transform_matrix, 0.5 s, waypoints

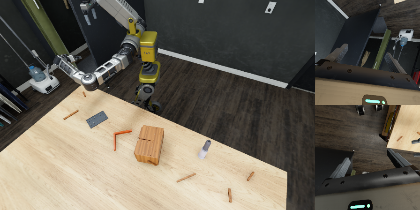R 393 -92 499, 0 1 -100, -2 100 1, 110. L 499 189 316, 26 -79 -56, 89 42 -19, 110. Base. Camera -318 1080 1000, 12 -61 -78, -99 -15 -3
right matrix: -1.000 -0.023 0.002 0.393 -0.023 1.000 0.006 -0.092 -0.002 0.006 -1.000 0.499; gripper: 0.110
left matrix: -0.389 0.885 0.256 0.499 0.442 0.423 -0.791 0.189 -0.808 -0.195 -0.556 0.316; gripper: 0.110
base: 0.000 0.000 0.000

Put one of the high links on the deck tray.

right matrix: -0.995 -0.098 -0.001 0.399 -0.098 0.995 0.005 -0.063 0.000 0.005 -1.000 0.499
left matrix: -0.421 0.851 0.315 0.483 0.412 0.488 -0.769 0.227 -0.808 -0.194 -0.556 0.316
base: 0.000 0.000 0.211
